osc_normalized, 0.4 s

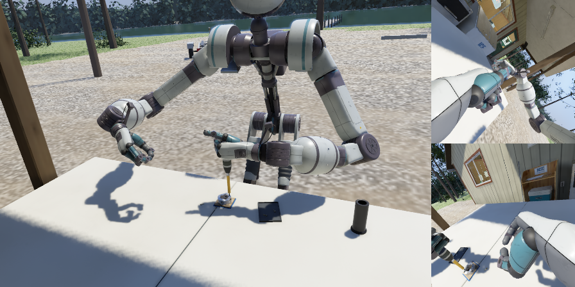R 667 -244 202, -27 72 -64, 94 34 0, 0, tips 24 43 134, 27 74 136, 9 55 93. L 502 -53 236, -57 -82 1, -82 57 8, 0, tips 84 -118 98, 32 -44 78, 6 -44 75. Base. Camera 1448 436 675, -81 -43 -39, -43 90 -8

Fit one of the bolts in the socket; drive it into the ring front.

[0.000, 0.000, 0.000, 0.000, 0.000, 0.000, 0.99, 0.000, 0.000, 0.000, 0.000, 0.000, 0.000, 0.000, 0.000, 0.000, 0.001, -0.002, -0.014, 0.000, 0.000, 0.000, 1.00, 0.000, 0.000, 0.000, 0.000, 0.000, 0.000, 0.000, 0.000, 0.000, 0.000, 0.000, 0.000]
